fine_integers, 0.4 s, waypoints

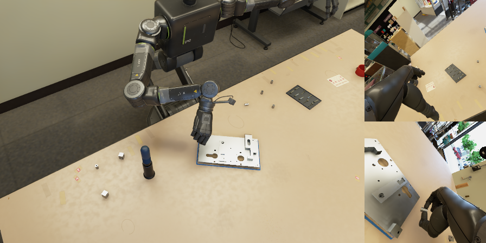R 556 -280 77, -15 -24 -96, 86 -51 -1, 1, tips 18 34 106, 19 56 108, 7 43 68, -10 41 61, -22 40 55. L 415 469 368, 0 0 -100, -100 0 0, 96, tips 15 12 123, 21 -106 124, 4 -106 125, -13 -107 122, -28 -104 102. Base. Camera 1122 -729 1057, -54 35 -77, 54 84 0
55632,-27956,7665,25896,14715,-3889,65,1780,3407,10646,1858,5603,10795,652,4340,6836,-1010,4101,6099,-2164,4023,5484,41545,46874,36753,22188,-22205,-29,9600,1505,1199,12309,2111,-10566,12424,396,-10619,12530,-1255,-10691,12154,-2814,-10438,10221,0,0,0

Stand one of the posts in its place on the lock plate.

63889,-20293,7082,22165,15417,-7046,13,1805,3677,10536,1942,5374,10626,648,4346,6834,-1017,4064,6160,-2142,4021,5466,41534,46929,36730,22182,-22195,-12,9600,1504,1198,12309,2111,-10566,12424,396,-10619,12530,-1256,-10691,12154,-2815,-10438,10222,1,5,2
